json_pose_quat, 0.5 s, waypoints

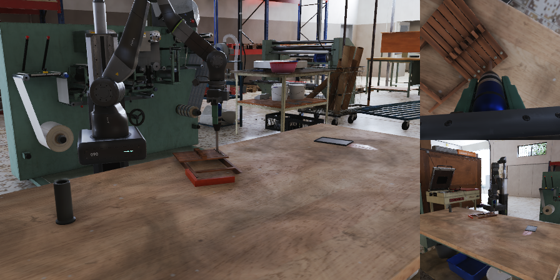R 265 392 151, 0 -1 -100, -81 59 -1, 36. Base. Camera 1676 -72 420, -93 29 -23, 30 95 -1
{"arm": {"position": [0.265, 0.392, 0.151], "rotation": [0.000, -0.454, 0.891, -0.004], "gripper": 0.036}, "base": [0.000, 0.000, 0.000]}

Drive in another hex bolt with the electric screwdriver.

{"arm": {"position": [0.265, 0.392, 0.147], "rotation": [-0.001, -0.453, 0.892, -0.002], "gripper": 0.026}}
